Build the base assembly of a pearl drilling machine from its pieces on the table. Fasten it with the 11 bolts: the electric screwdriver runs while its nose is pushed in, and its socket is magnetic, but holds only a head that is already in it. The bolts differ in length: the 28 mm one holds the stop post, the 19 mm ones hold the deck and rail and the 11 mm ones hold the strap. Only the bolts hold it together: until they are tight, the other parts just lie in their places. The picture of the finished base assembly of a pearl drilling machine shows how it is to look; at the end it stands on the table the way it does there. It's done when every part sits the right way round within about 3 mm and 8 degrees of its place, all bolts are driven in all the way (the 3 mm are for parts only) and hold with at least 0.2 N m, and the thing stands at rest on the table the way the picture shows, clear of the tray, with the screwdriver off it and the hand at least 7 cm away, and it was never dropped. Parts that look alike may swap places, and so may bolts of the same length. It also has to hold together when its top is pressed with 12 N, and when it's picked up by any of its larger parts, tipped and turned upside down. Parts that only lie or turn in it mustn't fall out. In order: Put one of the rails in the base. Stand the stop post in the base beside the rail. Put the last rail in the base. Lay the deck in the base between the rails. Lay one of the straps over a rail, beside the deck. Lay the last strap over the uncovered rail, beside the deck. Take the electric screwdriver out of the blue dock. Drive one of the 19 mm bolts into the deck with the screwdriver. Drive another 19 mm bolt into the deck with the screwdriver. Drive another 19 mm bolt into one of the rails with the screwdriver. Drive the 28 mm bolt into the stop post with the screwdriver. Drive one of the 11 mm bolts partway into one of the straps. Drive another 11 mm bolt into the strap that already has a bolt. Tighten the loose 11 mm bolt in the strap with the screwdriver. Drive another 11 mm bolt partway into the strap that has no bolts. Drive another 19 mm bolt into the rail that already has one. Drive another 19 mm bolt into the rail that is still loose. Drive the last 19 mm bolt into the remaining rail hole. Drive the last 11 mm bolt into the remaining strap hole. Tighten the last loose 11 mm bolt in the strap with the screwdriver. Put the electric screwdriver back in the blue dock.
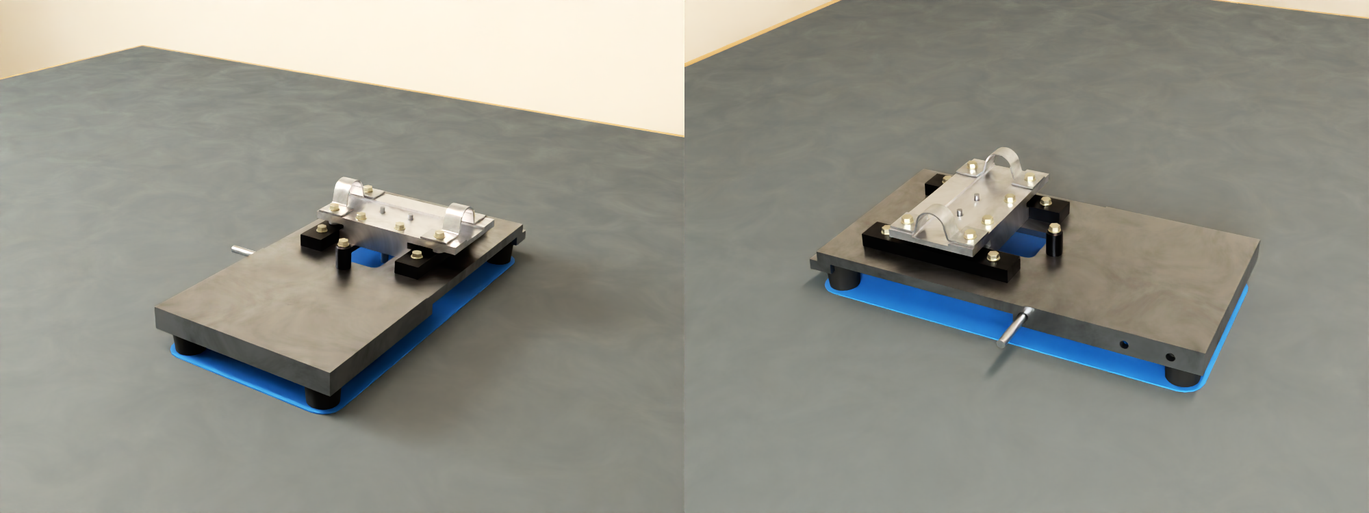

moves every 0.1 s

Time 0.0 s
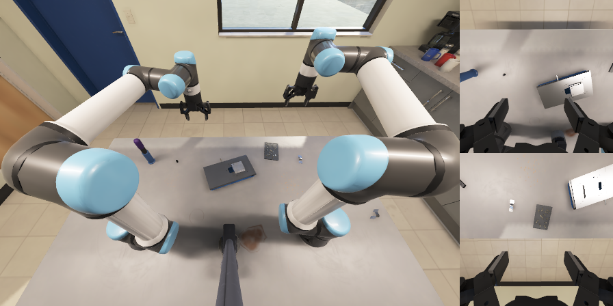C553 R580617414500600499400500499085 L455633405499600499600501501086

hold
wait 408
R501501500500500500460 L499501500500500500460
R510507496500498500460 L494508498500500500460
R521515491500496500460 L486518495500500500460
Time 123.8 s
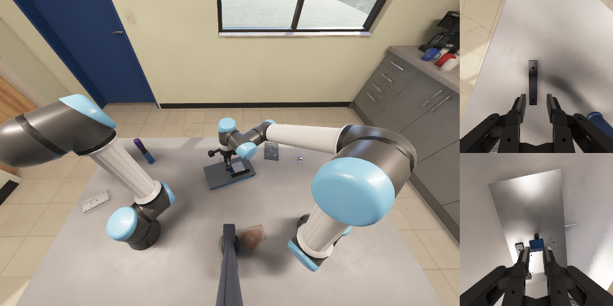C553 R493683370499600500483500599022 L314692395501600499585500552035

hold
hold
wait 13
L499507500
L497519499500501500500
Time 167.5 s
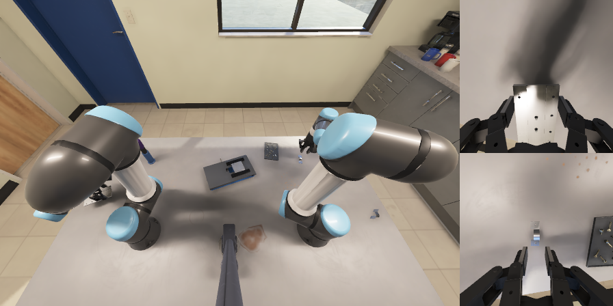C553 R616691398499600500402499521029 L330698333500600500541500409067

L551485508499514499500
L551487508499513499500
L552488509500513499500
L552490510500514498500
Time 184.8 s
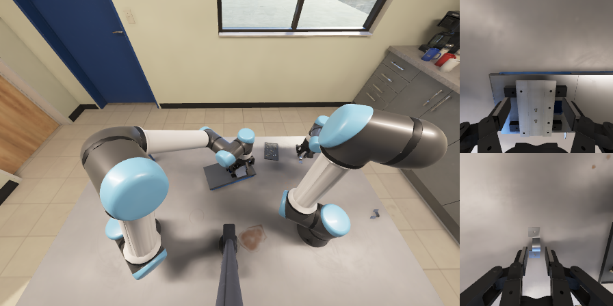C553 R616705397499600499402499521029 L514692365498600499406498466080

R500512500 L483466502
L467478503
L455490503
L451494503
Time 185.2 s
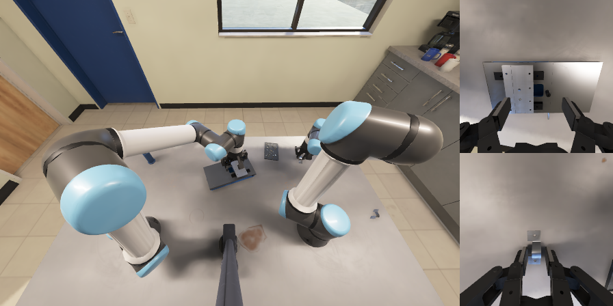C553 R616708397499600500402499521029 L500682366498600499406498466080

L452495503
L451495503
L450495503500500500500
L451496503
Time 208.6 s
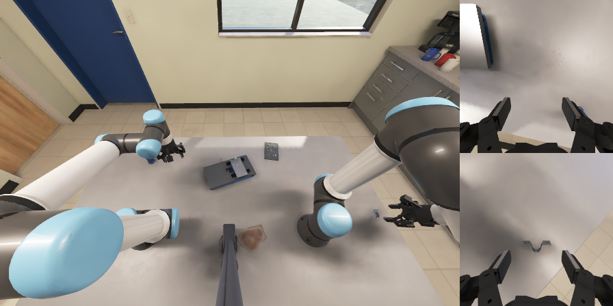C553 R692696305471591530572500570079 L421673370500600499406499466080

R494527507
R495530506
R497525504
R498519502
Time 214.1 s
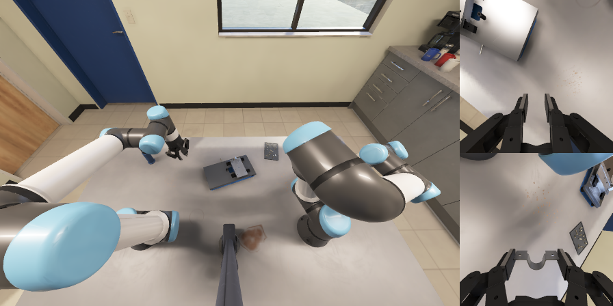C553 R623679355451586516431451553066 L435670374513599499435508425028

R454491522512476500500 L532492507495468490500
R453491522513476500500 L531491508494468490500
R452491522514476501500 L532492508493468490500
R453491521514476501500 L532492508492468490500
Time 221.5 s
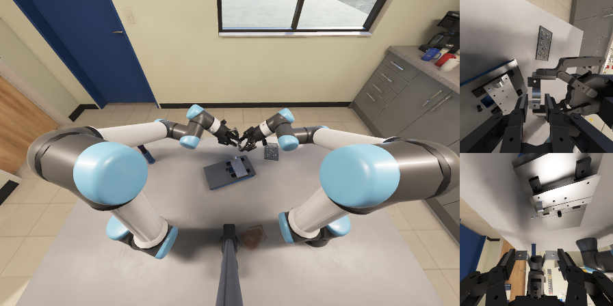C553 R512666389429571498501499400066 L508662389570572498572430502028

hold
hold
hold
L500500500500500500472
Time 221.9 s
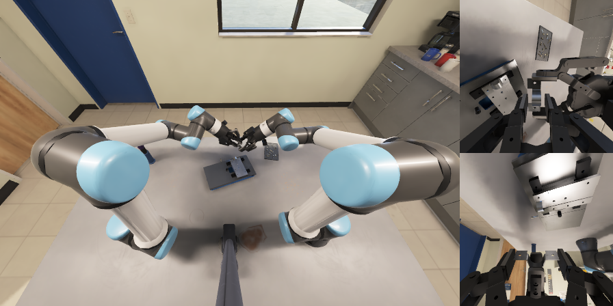C553 R512666389429571498501499400066 L509663389570571499571430502028

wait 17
R500500500500500500514
R500500500500500500513
hold
hold
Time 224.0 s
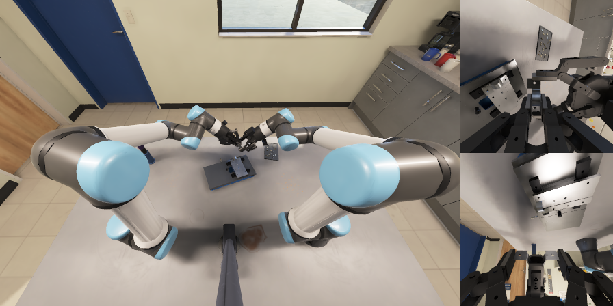C553 R512667389429571498501499400066 L509663389570571499571430502014

hold
hold
hold
hold
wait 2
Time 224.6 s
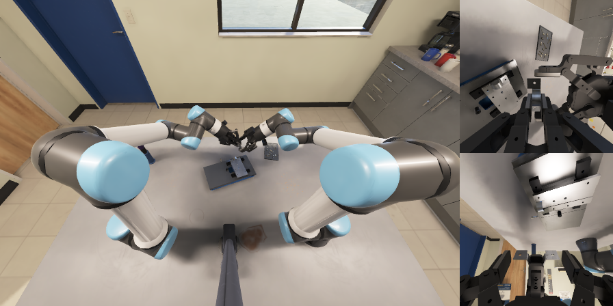C553 R512666389429571498501499400079 L509663389570571499571430502014

R501499500
R510491500500500495500
R521481500500500489500
R535477500500500484500
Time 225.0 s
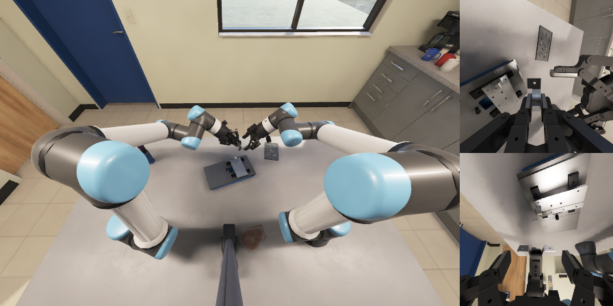C553 R519661389437578499501499400079 L509663389570571499571430502014

R545480500500500480500
R552486501500500478500
R554495501500500478500 L500501499501501500500
R556499501500499478500 L501505495505505504500
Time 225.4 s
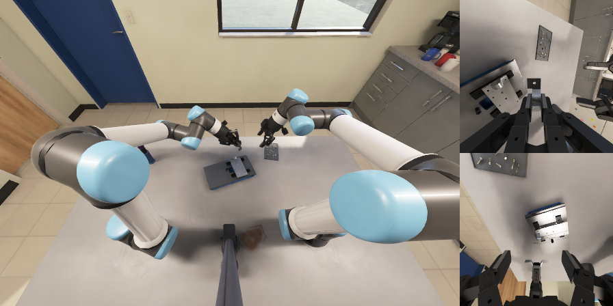C553 R541656390463593500501500400079 L509664389570572498572430500014

R555500501500499479500 L503510489510511510500
R555501501500500479500 L504513483514516514500
R551500501500500479500 L505515480516520516500
R542500501499500483500 L505517478515523517500
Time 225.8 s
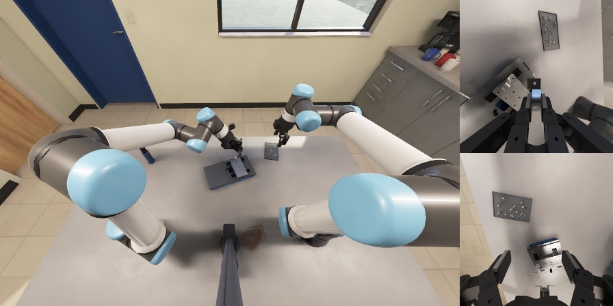C553 R564656390491600500502500400079 L511670381553585499580450466014

R530500501499500488500 L505517478513523518500
R517501500500500492500 L505517478512524518500
L505516479511525517500
L505516479509526517500
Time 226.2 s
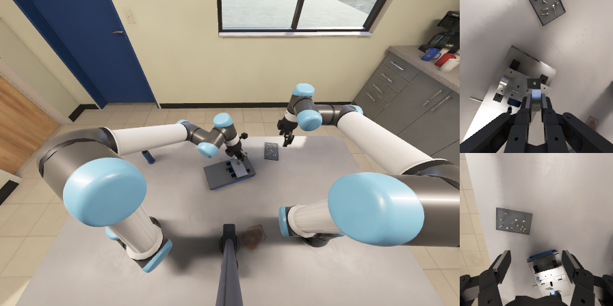C553 R570657390499600499502499400079 L513677372528596499569479430014

R500500500 L505516479507525517500
L504516480506525517500
L503517481504524516500
L503518485502519512500
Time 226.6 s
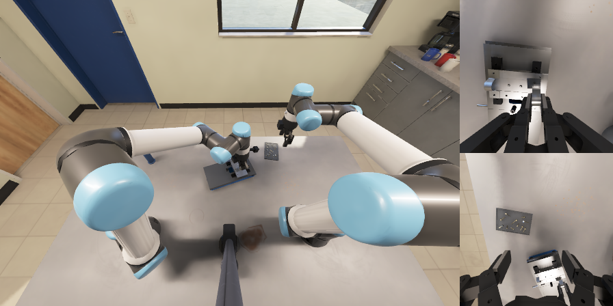C553 R570657390500600499502499400079 L514685363504600500540498409014

L502517491500511507500
L501511496500505503500
hold
L500500500
hold
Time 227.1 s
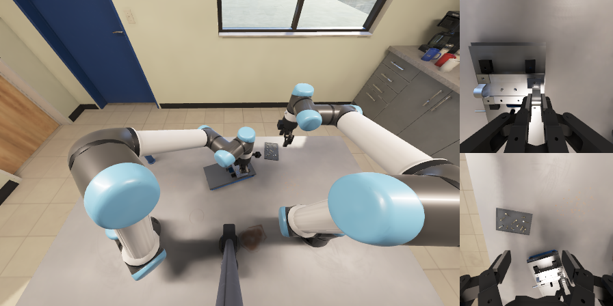C553 R570657390500600499502499400079 L515689362500600500534500406014

hold
L500500500
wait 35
L500505500500500501500
L501510500501500502500
L501511500501500502500
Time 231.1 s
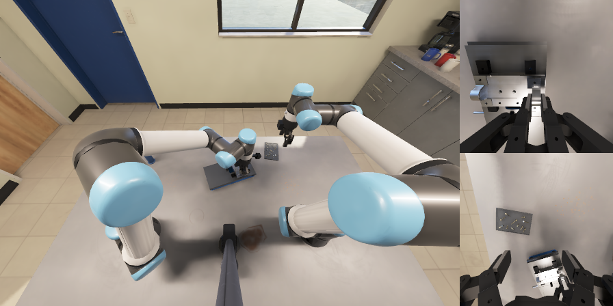C553 R570657390500600499502499400079 L515691362498600501534502406014

L500507499
L500504499
hold
L500501500
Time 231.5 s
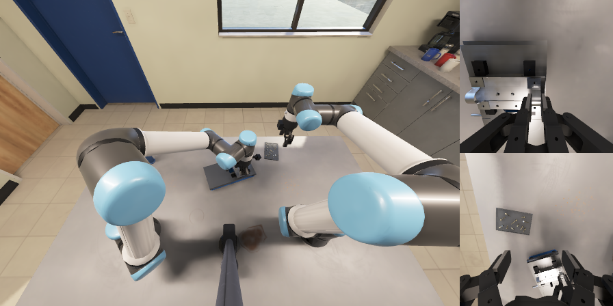C553 R570657390500600499502499400079 L515693362498600501534502406014

L500501500
L500502500
hold
L501501500
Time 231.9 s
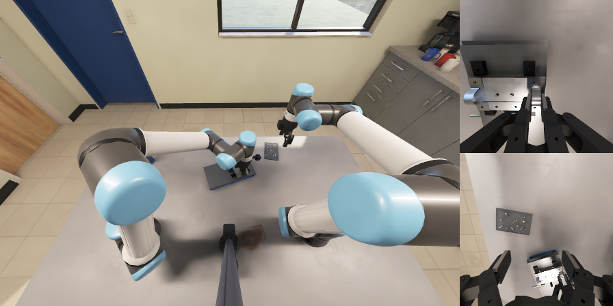C553 R570657390500600499502499400079 L515694362498600501534502406014

hold
L500500500
L500500500500500500514
L500500500500500500510
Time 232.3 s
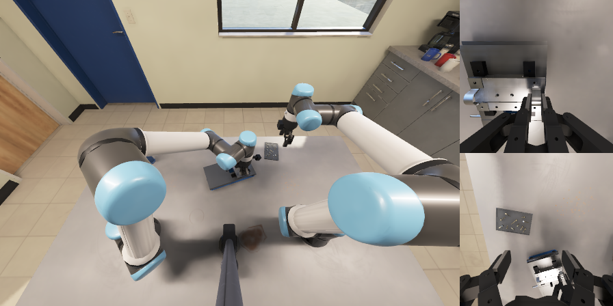C553 R570657390500600499502499400079 L515694362498600501534502406024

hold
hold
hold
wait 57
R499503502500500500460 L500497500500499500500
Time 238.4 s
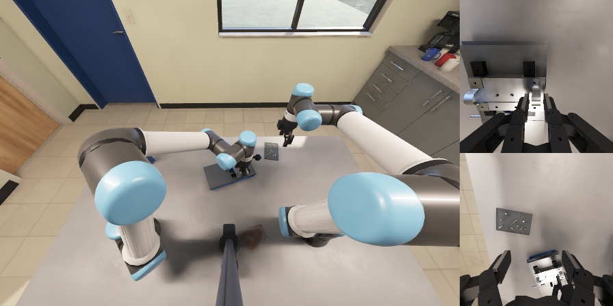C553 R570657390500600499502499400079 L515694361498600501534502406024

R495512509500500500460 L500486500500497500500
R492521516500500500460 L498473500500495500537
R489529522500500500473 L494463501500492500500
R486533526 L487459503500490500500
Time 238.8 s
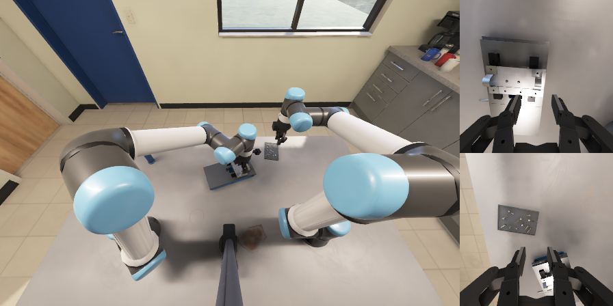C553 R566667398500600499501499400029 L513681362498600501543502410062

R486536527 L475462506500489500500
R487534526 L464469508499489500500
R487534525 L458474509499489500500
R489531523 L456476509500489501500
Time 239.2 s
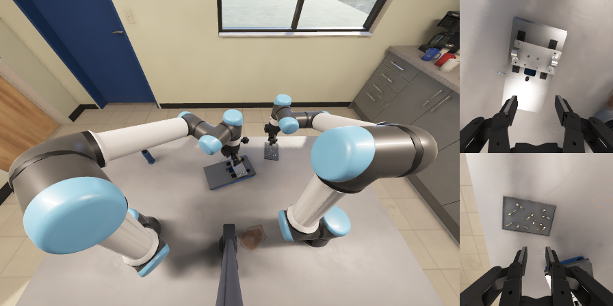C553 R560682410500600498501498400031 L497667365499600501558501418061

R492524518 L454479510500489501500
R494515513 L452482511500489501500
R496507506 L451486512499489501500
R499502502 L450488512499489500500
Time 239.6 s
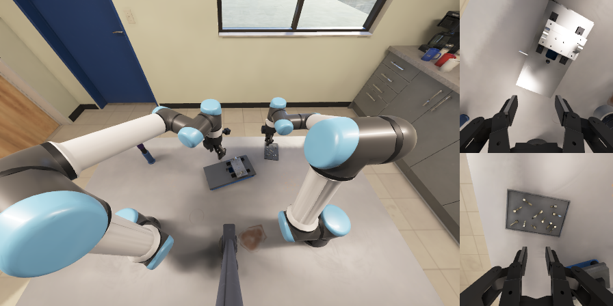C553 R558688414500600499502499400031 L476659370499600500571501429061

L449489511500489500500
L448491511500489501500
L448492511500489501500
L448493511500489501500
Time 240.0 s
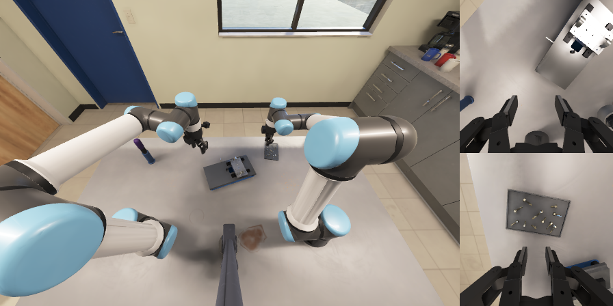C553 R558688414500600499501499400031 L454655374500600500582500442061

L449494512500489501500
L450496511499490501500
L448495511500490501500
L449495511500489501500
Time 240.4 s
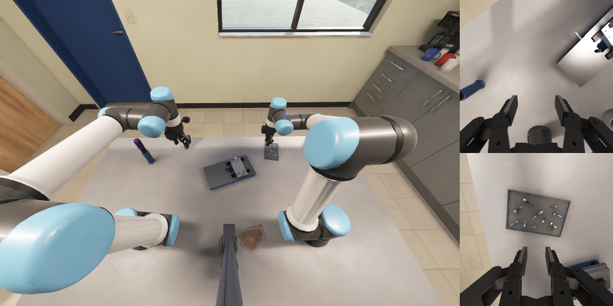C553 R558688414500600499502499400031 L432653379500600500590500456061

L449495511500489501500
L448496511500489501500
L448496511499489501500
L448497511499489501500
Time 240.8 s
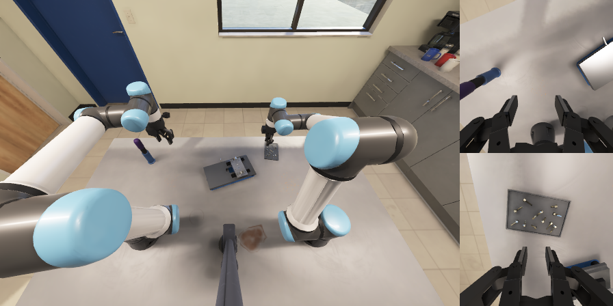C553 R558688414500600499502499400031 L410651384501600499596499471061

L448497512500489501500
L447498512500489501500
L449499512500490501500
L448500512500490501500
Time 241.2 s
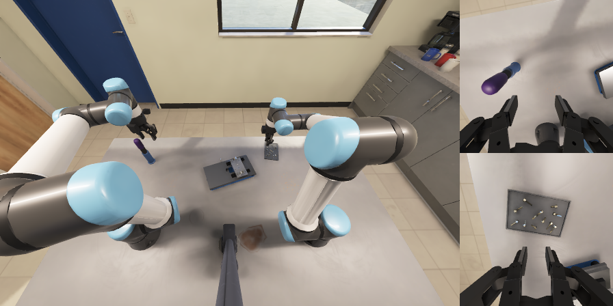C553 R558688414500600499502499400031 L387650389501600499599499487061

L451500510500490501500
L455500509500490501500
L466500508500493501500
L476500506500495501500
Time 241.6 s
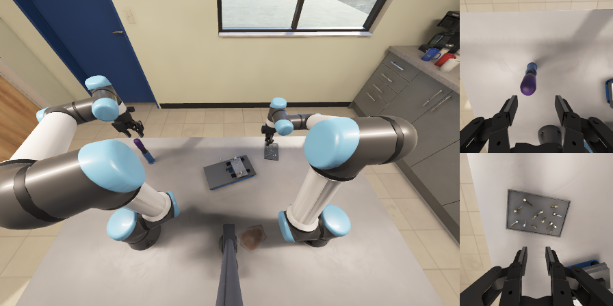C553 R558688414500600499502499400031 L369650393501600499600499500061

L488500503
hold
hold
hold
hold
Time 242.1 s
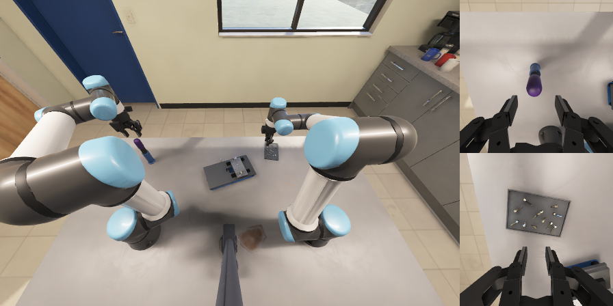C553 R558688414500600499502499400031 L368650393500600499600500501061

hold
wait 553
R501501499500498500478 L499503500
R504504496500489500500 L498511500
R507507493500480500500 L498520501
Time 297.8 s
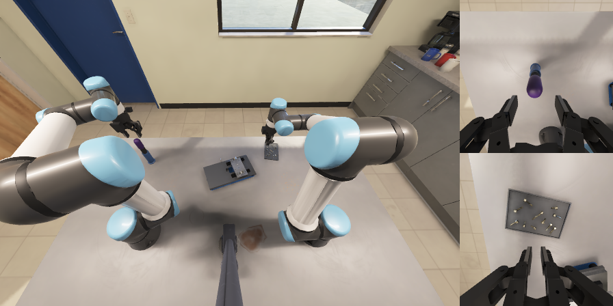C553 R559689413500600499509499400005 L367652393500600499600500501061

R509510490500473500500 L498525501
R511511488500468500500 L498525500
R512512487500466500500 L499523500
R512512487500466500500 L500520500
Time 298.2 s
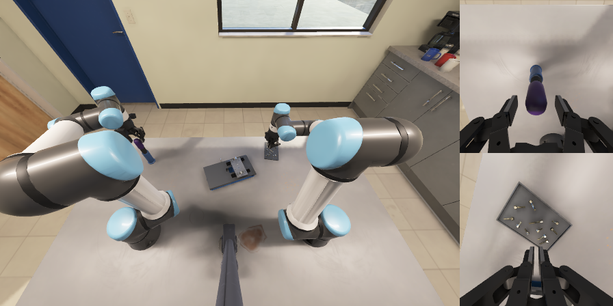C553 R564694408499600499552500415007 L367663393501600499600500501061

R511512487500467500500 L500517500
R511512488500467500500 L500513500
R512512488500467499500 L500508500
R510513489500470499500
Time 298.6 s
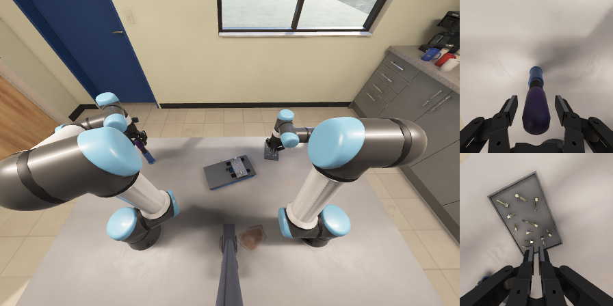C553 R569699403500600499587500451007 L367669393500600499600500501061

R507516492500479500500
R504517495500489500500 L500499500500500500460
R502510498500495500500 L500499500500500500460
R500503499 L499500500500500500460
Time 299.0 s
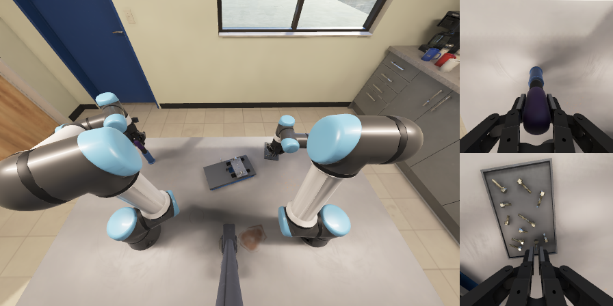C553 R571705400500600499596500471007 L367668393500600499600500501035

L500501500500500500490
L500501500500500500490
L500501500500500500490
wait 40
R500501500 L500497500
R500505500500499500500 L500485500
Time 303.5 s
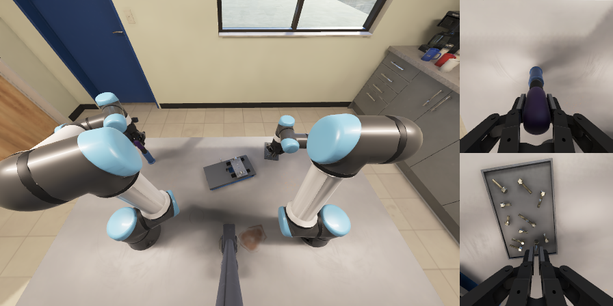C553 R571705400500600499596500472007 L367668393501600499600499501035

R500508499 L500470500
R500507499 L500460500
R500504500 L500456501
R500503500 L500455501
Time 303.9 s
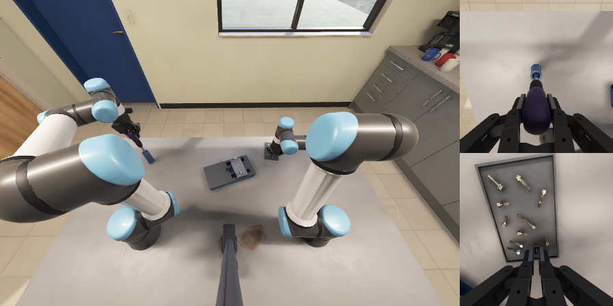C553 R571708400500600499596500472007 L367650393500600500600500501035

R500503500 L503457500499500500500
R500503500 L514461500
R500502500 L527468501
L540482501
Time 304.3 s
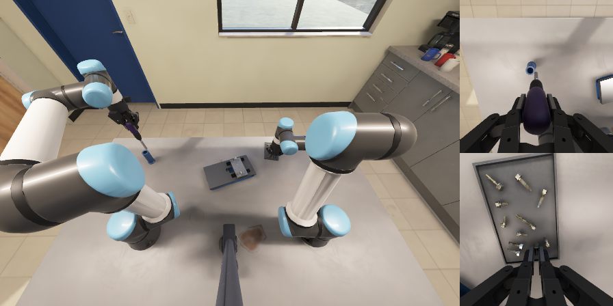C553 R571709400500600499596500472007 L375635394500600499600500501035

L549495500
L552500499
L552499500
L551498501
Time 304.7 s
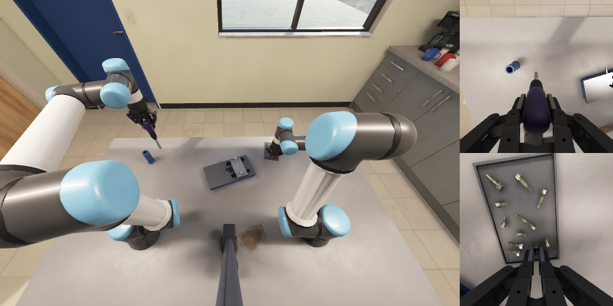C553 R571709400500600499596500472007 L398635393499600499600501501035

L552499501
L553499501
L552498501
L551498501
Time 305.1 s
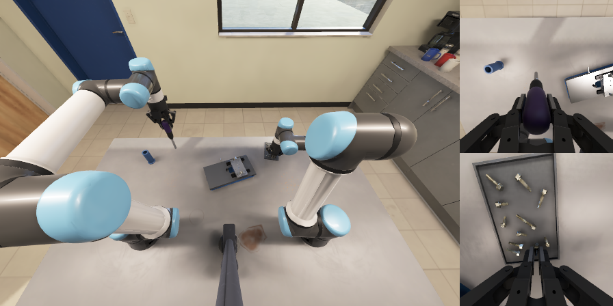C553 R571709400500600499596500472007 L421635394499600499600501501035

L552499501
L551500501
L551500500
L553499500
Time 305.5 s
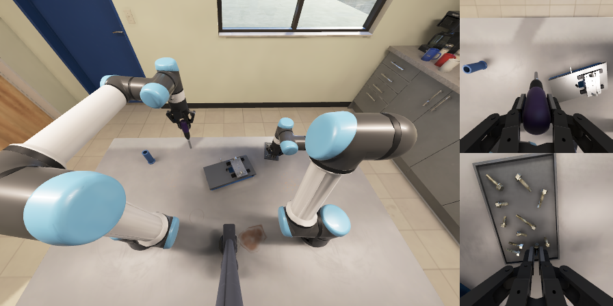C553 R571709400500600499596500472007 L443635394499600499600501501035

L552499500
L552499500
L551499501
L552499501
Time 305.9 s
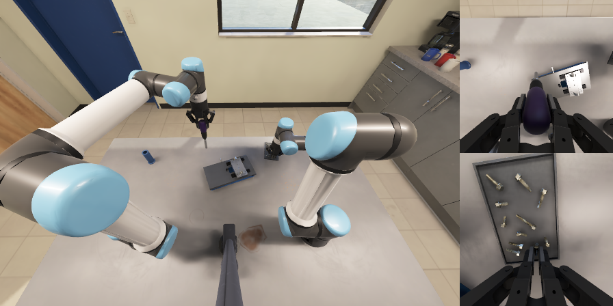C553 R571709400500600499596500472007 L466634394499600499600501501035

L552500501
L551500501
L552499501
L553499501
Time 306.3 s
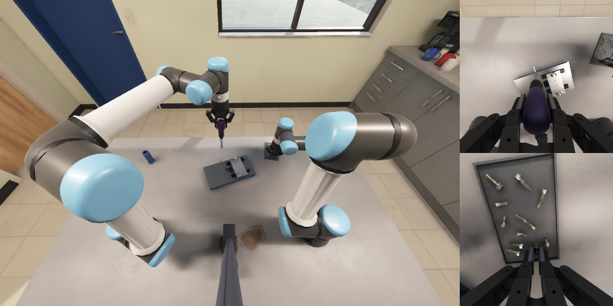C553 R571709400500600499596500472007 L489634394498600499600502501035

L552500501
L552500501
L551500500
L552500500
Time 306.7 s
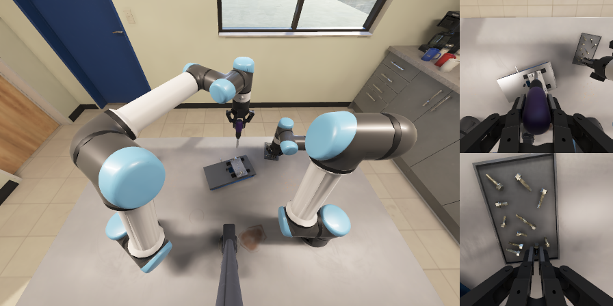C553 R571709400500600499596500472007 L512634394499600499600501501035

L552500501
L552499501
L550499501
L550499501
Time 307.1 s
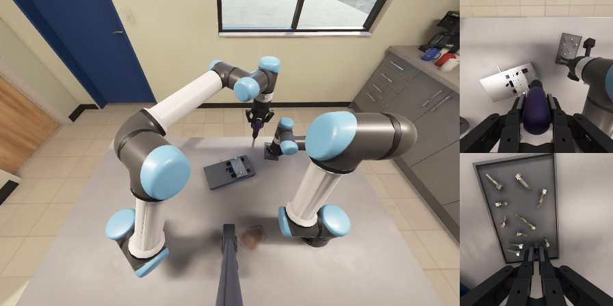C553 R571709400500600499596500472007 L535634395499600499600501501035

L545502500
L533506500
L516507501
hold
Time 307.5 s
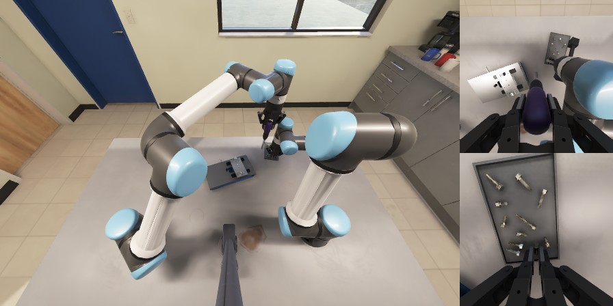C553 R571709400500600499596500472007 L547637394499600499600501501035

L500500501
hold
hold
L500499500
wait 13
R500500500
hold
hold
hold
R500500500500500500495
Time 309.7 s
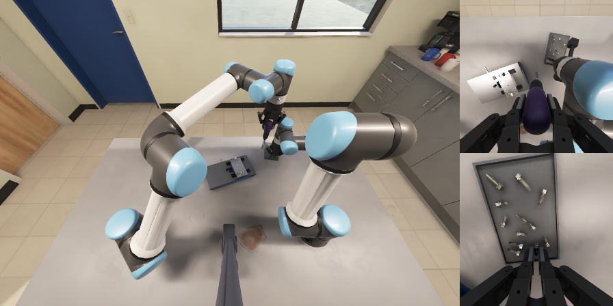C553 R571709400500600499596500472007 L547637395499600499600501501035

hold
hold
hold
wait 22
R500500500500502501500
